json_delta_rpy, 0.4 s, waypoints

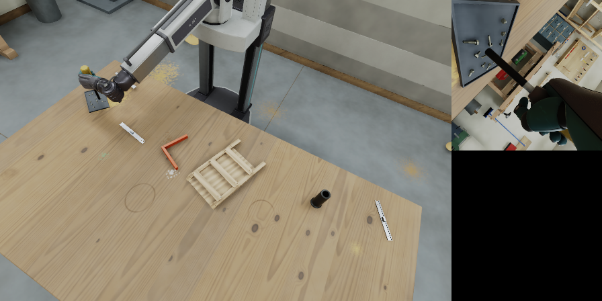R 603 -336 130, -71 -70 -8, 70 -70 -14, 0, tips 36 65 101, 19 31 74, 5 28 74, -8 26 68, -20 27 68. Base. Camera 1124 621 943, -50 -21 -84, -49 87 7

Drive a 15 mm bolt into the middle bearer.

{"arm": {"position": {"x": -3.2, "y": 10.9, "z": -4.6}, "rotation": {"roll": 0.2, "pitch": -0.2, "yaw": 0.0}, "thumb": {"thumb_x": -1.7, "thumb_y": 2.6, "thumb_z": -1.3}, "index": {"index_x": 1.0, "index_y": -1.0, "index_z": -5.0}, "middle": {"middle_x": 0.0, "middle_y": 0.0, "middle_z": -0.1}, "ring": {"ring_x": -0.8, "ring_y": 2.0, "ring_z": -12.0}, "little": {"little_x": 2.9, "little_y": 0.9, "little_z": -16.0}}}
